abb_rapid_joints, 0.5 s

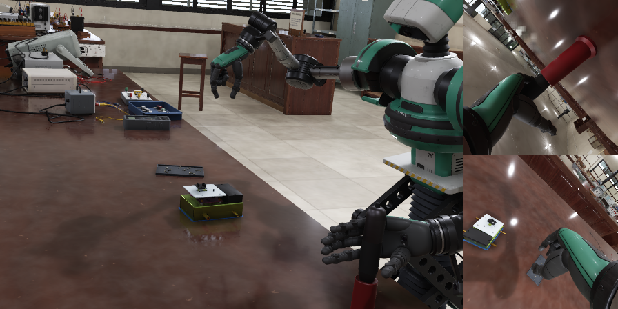R joints 71 68 -37 115 67 -89 37, 517 -295 278, -1 0 -100, 100 0 -1, 19, tips 15 23 124, 15 71 125, 7 44 74, -10 41 66, -21 39 59. L joints 10 25 34 97 81 -55 -149, 568 495 139, 93 35 -11, -33 93 17, 96, tips 15 12 123, 21 -106 124, 4 -106 125, -13 -107 122, -28 -104 102. Torso joints 207. Base. Camera 1098 1225 540, -36 -89 -26, -93 36 8
T_ROB_R: MoveAbsJ [71.0,68.1,-37.5,115.3,67.2,-88.8,36.8], vmax, fine, tool0;
T_ROB_R: g_MoveTo 19.4;
T_ROB_R: Set_thumb [14.8,22.7,124.4];
T_ROB_R: Set_index [15.4,70.5,125.0];
T_ROB_R: Set_middle [6.6,43.7,73.8];
T_ROB_R: Set_ring [-10.0,40.6,65.7];
T_ROB_R: Set_little [-21.3,39.0,59.2];
T_ROB_L: MoveAbsJ [9.7,24.9,34.4,97.2,81.0,-54.6,-149.3], vmax, fine, tool0;
T_ROB_L: g_MoveTo 96.0;
T_ROB_L: Set_thumb [15.0,12.1,123.0];
T_ROB_L: Set_index [20.8,-106.0,124.0];
T_ROB_L: Set_middle [3.8,-106.5,125.0];
T_ROB_L: Set_ring [-12.8,-106.9,121.7];
T_ROB_L: Set_little [-28.0,-104.3,102.3];
Set_torso [206.8];
Set_base [0.0,0.0,0.0];

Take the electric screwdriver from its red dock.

T_ROB_R: MoveAbsJ [71.0,68.0,-37.5,115.2,67.2,-88.8,36.8], vmax, fine, tool0;
T_ROB_R: Set_thumb [15.1,23.2,124.2];
T_ROB_R: Set_index [15.4,70.0,125.0];
T_ROB_R: Set_middle [6.7,43.7,73.9];
T_ROB_R: Set_ring [-10.0,40.7,65.4];
T_ROB_R: Set_little [-21.2,39.0,58.8];
T_ROB_L: MoveAbsJ [11.6,25.7,33.3,94.8,81.0,-54.3,-149.8], vmax, fine, tool0;
T_ROB_L: Set_thumb [15.5,10.6,123.6];
T_ROB_L: Set_index [20.7,-101.5,125.5];
T_ROB_L: Set_middle [3.7,-105.5,125.0];
T_ROB_L: Set_ring [-12.9,-106.6,121.6];
T_ROB_L: Set_little [-27.9,-104.4,102.4];
